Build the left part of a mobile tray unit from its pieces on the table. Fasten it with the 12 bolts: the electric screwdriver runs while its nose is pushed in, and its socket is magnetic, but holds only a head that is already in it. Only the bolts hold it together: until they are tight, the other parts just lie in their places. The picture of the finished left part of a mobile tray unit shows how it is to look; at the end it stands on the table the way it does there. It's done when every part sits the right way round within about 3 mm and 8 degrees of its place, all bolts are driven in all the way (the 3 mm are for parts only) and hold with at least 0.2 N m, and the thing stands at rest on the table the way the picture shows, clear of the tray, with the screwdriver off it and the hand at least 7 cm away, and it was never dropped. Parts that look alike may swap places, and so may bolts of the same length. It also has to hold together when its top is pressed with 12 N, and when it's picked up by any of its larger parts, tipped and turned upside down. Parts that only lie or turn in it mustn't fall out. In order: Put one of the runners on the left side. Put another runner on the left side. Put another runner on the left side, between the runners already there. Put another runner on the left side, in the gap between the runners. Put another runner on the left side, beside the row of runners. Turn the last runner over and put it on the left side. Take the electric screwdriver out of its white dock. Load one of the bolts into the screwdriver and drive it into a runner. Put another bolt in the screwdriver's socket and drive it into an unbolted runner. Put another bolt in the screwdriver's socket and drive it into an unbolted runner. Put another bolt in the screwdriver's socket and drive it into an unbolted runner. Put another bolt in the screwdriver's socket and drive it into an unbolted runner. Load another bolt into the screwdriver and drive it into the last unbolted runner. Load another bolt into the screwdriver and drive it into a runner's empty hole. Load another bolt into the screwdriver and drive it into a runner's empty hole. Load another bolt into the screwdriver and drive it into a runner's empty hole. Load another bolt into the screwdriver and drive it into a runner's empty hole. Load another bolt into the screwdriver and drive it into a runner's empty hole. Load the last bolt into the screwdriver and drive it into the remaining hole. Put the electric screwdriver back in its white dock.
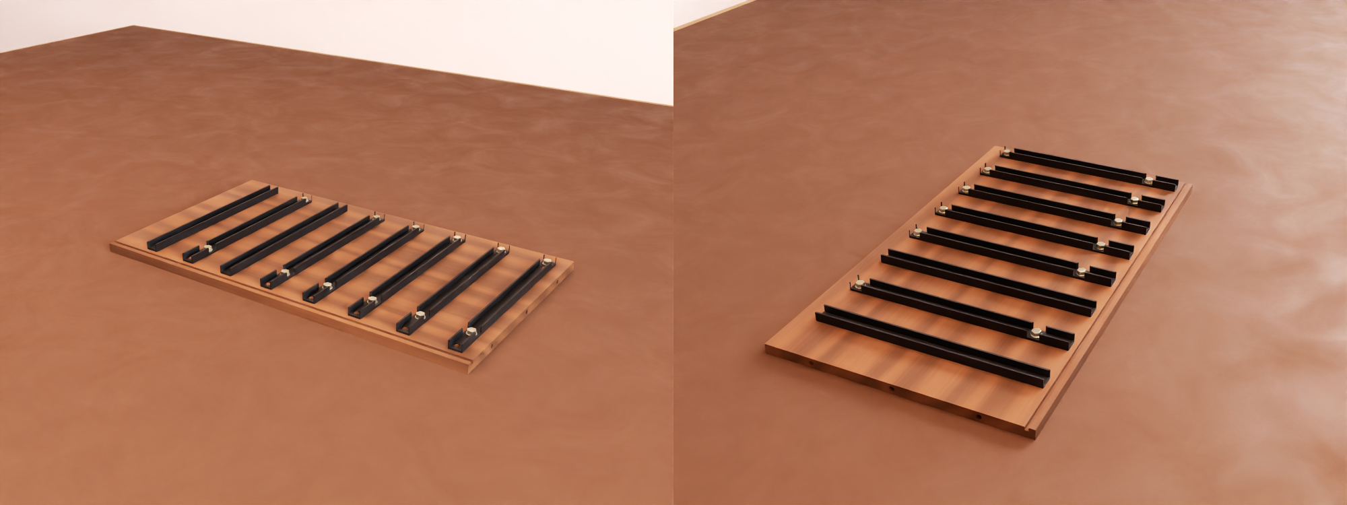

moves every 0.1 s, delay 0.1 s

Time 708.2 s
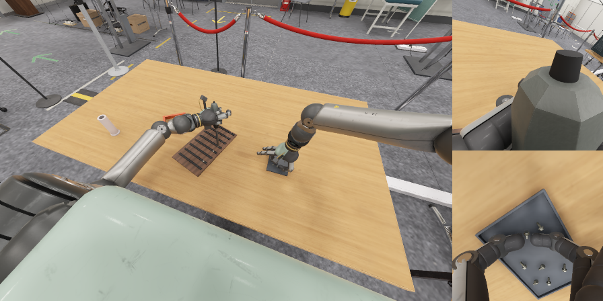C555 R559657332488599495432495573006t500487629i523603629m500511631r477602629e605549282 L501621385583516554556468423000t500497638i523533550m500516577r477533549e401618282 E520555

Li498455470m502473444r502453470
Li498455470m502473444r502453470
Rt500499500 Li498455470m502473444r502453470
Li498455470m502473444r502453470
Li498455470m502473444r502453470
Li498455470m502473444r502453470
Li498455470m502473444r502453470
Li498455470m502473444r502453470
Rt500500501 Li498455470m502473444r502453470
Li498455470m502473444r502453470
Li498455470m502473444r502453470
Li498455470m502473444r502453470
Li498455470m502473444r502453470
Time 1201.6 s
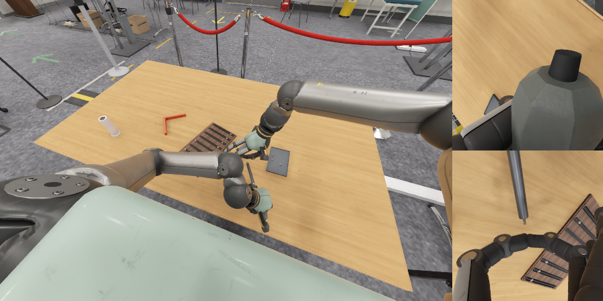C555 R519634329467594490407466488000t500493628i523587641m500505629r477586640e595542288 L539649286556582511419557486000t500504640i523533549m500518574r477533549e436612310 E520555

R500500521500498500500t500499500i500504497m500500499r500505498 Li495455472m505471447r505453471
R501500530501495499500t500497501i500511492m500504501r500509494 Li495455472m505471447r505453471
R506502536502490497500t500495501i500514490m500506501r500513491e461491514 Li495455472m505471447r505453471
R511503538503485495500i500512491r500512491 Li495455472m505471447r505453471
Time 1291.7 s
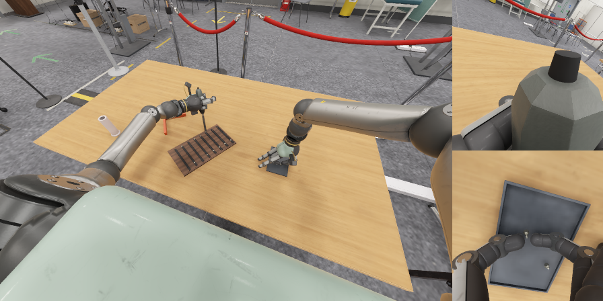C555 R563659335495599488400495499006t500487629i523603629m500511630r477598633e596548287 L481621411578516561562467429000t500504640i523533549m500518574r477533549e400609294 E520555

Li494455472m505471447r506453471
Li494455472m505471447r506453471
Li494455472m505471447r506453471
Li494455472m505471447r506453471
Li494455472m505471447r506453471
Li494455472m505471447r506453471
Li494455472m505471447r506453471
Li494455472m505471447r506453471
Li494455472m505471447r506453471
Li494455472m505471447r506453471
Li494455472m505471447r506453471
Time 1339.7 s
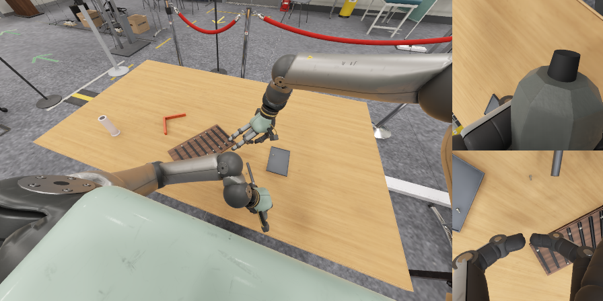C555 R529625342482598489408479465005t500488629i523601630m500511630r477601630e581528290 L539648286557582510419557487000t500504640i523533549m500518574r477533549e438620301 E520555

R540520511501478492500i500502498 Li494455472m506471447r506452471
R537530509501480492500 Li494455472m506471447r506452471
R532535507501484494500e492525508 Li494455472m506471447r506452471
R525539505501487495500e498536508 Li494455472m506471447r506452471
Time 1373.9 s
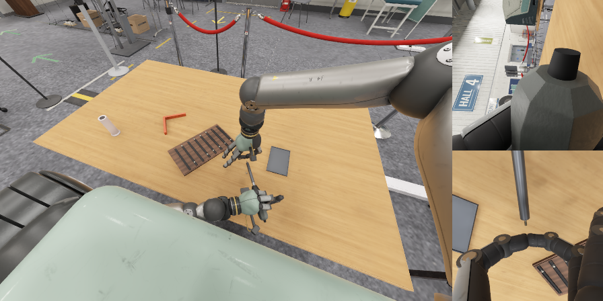C555 R519633328501600495401500483000t500493628i523588640m500505631r477586641e573529293 L546631287598500518500600502000t500504640i523533549m500518574r477533549e400623263 E520555

Li494455472m506471447r506452471
Li494455472m506471447r506452471
Li494455472m506471447r506452471
Li494455472m506471447r506452471
Li494455472m506471447r506452471
Li494455472m506471447r506452471
Li494455472m506471447r506452471
Li494455472m506471447r506452471
R500499501 Li494455472m506471447r506452471
R499499506 Li494455472m506471447r506452471
R500497510i500504497r500501500 Li494455472m506471447r506452471
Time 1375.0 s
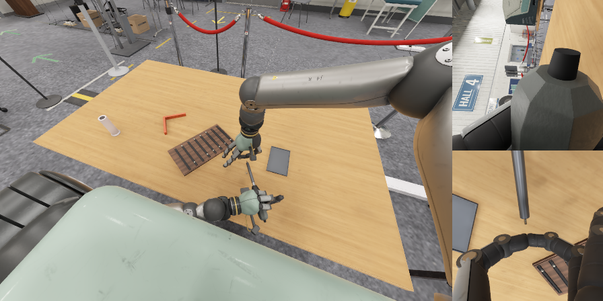C555 R519633329501600495401500483000t500493628i523588640m500505631r477586641e573529293 L546631287598500518500600502000t500504640i523533549m500518574r477533549e400623263 E520555

R504493514t500499500m500500498r500506497 Li494455472m506471447r506452471
R510487515t500496501i500509493m500504500r500511493 Li494455472m506471447r506452471
R518479511501501501500t500495501i500514489m500506500r500513490 Li494455472m506471447r506452471
R526474505501502501500i500515488r500510492 Li494455472m506471447r506452471
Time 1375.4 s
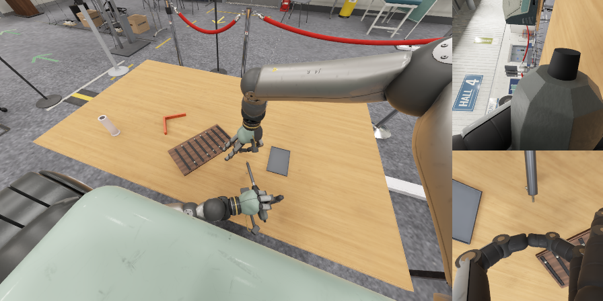C555 R521629335501600495401500483000t500491628i523591639m500507630r477594636e571528293 L546631287598500518500600502000t500504640i523533549m500518574r477533549e400623263 E520555

R536472497501502500500 Li494455472m506471447r506452471
R543474490501502500500i500504496r500503497 Li494455472m506471447r506452471
R546477487501503500500t500499500i500501499 Li494455472m506471447r506452471
R548481485501503500500r500501499e537485477 L500498501499500501500i494455472m506471447r506452471
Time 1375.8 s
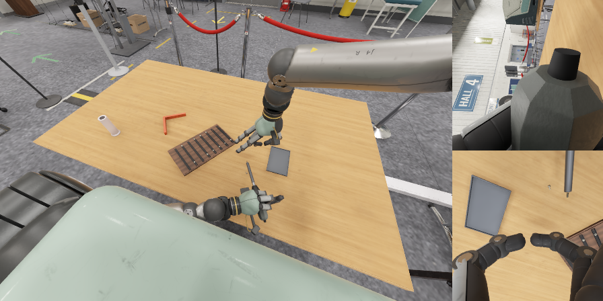C555 R537618334500600497401500486005t500488629i523602630m500511630r477602630e584521288 L546631287598500518500600502000t500504640i523533549m500518574r477533549e400623263 E520555

R549486482500503500500 L498493506496499499500i494455472m506471447r506452471
R549490479500503500500 L495485514491498497500i494455472m506471447r506452471
R548494477501503500500 L491475526485496496500i494455472m506471447r506452471
R547498475501503500500e537498469 L487467539479495494500i494455472m506471447r506452471
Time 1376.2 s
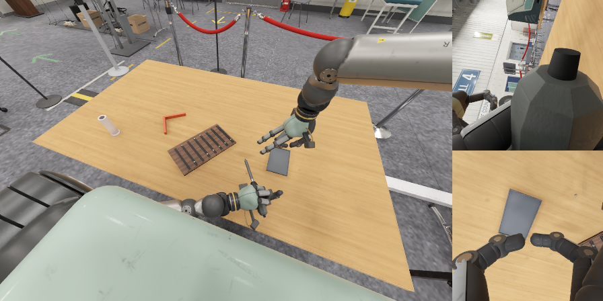C555 R558612326500600498400500491006t500488629i523603629m500511630r477603629e601515276 L544627292598498520503600492000t500504640i523533549m500518574r477533549e399622264 E520555

R544502473501503500500 L482461550474494491500i494455472m506471447r506452471
R542507472500503500500 L477459559471492490500i494455472m506471447r506452471
R539514471500503499500 L474461566470492490500i494455472m506471447r506452471
R533519472501503499500e525510473 L472466570470493490500i494455472m506471447r506452471
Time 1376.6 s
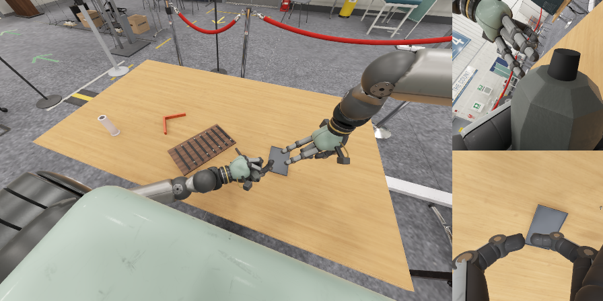C555 R578615315499600499400499496006t500488629i523603629m500511630r477603629e618516262 L536610315595495531519587455000t500504640i523533549m500518574r477533549e394617271 E520555

R526522475501503500500 L470473574470492490500i494455472m506471447r506452471
R521521479 L467479580469492489500i494455472m506471447r506452471
R513516486500501500500 L466488580469492489500i494455472m506471447r506452471
R507511491 L462494583469492490500i494455472m506471447r506452471
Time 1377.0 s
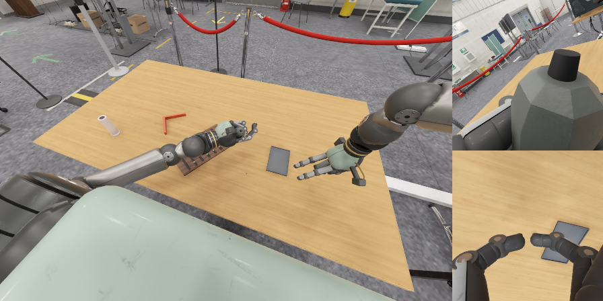C555 R589624305499600500400499499006t500488629i523603629m500511630r477603629e628522251 L522600349590497543538555425000t500504640i523533549m500518574r477533549e389609281 E520555

R502505495 L460502583469492490500i494455472m506471447r506452471
L461510582469492490500i494455472m506471447r506452471
L461516582469492490500i494455472m506471447r506452471e514494527
L463520577471493490500i494455472m506471447r506452471
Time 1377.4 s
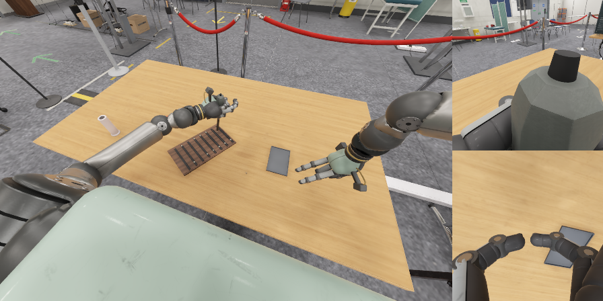C555 R590626304500600500400500499006t500488629i523603629m500511630r477603629e630524249 L505603386585505553552509415000t500504640i523533549m500518574r477533549e391604290 E520555

L467523566474494492500i494455472m506471447r506452471
L474524549480495494500i494455472m506471447r506452471
L482522532487496497500i494455472m506471447r506452471
L490518516492498499500i494455472m506471447r506452471
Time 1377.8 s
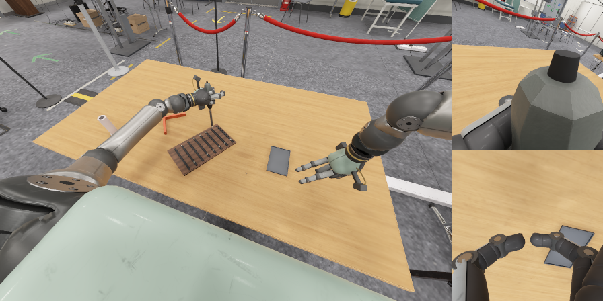C555 R590626304500600500400500499006t500488629i523603629m500511630r477603629e630524249 L491614412582513556557473423000t500504640i523533549m500518574r477533549e399603301 E520555

L495512506i494455472m506471447r506452471
L499507501i494455472m506471447r506452471
Li494455472m506471447r506452471
Li494455472m506471447r506452471
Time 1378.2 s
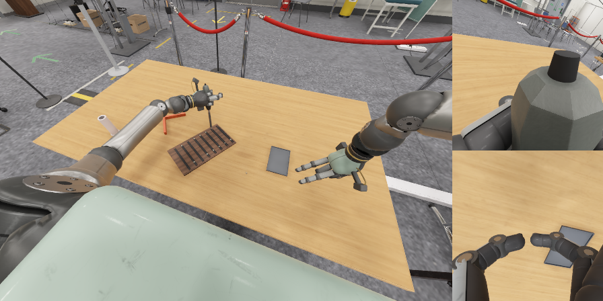C555 R590626304500600500400500499006t500488629i523603629m500511630r477603629e630524249 L490619416581514556558469424000t500504640i523533549m500518574r477533549e402603303 E520555

Li494455472m506471447r506452471
Li494455472m506471447r506452471
Li494455472m506471447r506452471
L500499498499500501500i494455472m506471447r506452471
Li494455472m506471447r506452471
Li494455472m506471447r506452471
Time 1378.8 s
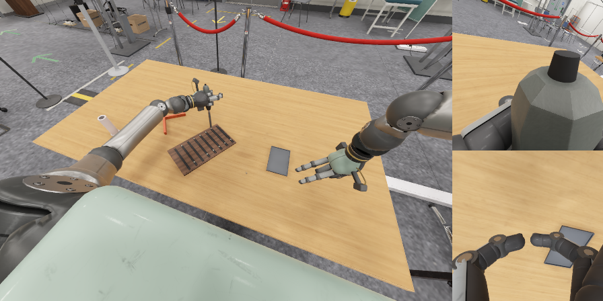C555 R590626304500600500400500499006t500488629i523603629m500511630r477603629e630524249 L490619415581515556558469425000t500504640i523533549m500518574r477533549e402603303 E520555

Li494455472m506471447r506452471
Li494455472m506471447r506452471
Li494455472m506471447r506452471
Li494455472m506471447r506452471
Li494455472m506471447r506452471
Li494455472m506471447r506452471
Li494455472m506471447r506452471
Li494455472m506471447r506452471
Li494455472m506471447r506452471
Li494455472m506471447r506452471
Li494455472m506471447r506452471
Li494455472m506471447r506452471
Li494455472m506471447r506452471
Li494455472m506471447r506452471
Li494455472m506471447r506452471
Li494455472m506471447r506452471
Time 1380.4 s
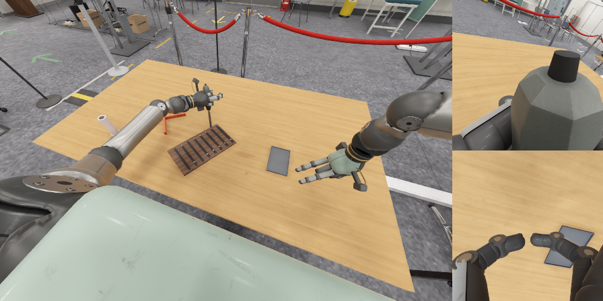C555 R590626304500600500400500499006t500488629i523603629m500511630r477603629e630524249 L490619415581515556558469425000t500504640i523533549m500518574r477533549e402603303 E520555

Li494455472m506471447r506452471
Li494455472m506471447r506452471
Li494455472m506471447r506452471
Li494455472m506471447r506452471
Li494455472m506471447r506452471
Li494455472m506471447r506452471
Li494455472m506471447r506452471
Li494455472m506471447r506452471
Li494455472m506471447r506452471
Li494455472m506471447r506452471
Li494455472m506471447r506452471
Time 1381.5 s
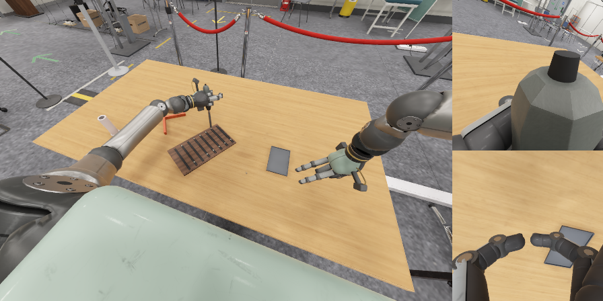C555 R590626304500600500400500499006t500488629i523603629m500511630r477603629e630524249 L490619415581515556558469425000t500504640i523533549m500518574r477533549e402603303 E520555

Li494455472m506471447r506452471
Li494455472m506471447r506452471
Li494455472m506471447r506452471
Li494455472m506471447r506452471
Li494455472m506471447r506452471
Li494455472m506471447r506452471
Li494455472m506471447r506452471
Li494455472m506471447r506452471
Li494455472m506471447r506452471
Li494455472m506471447r506452471
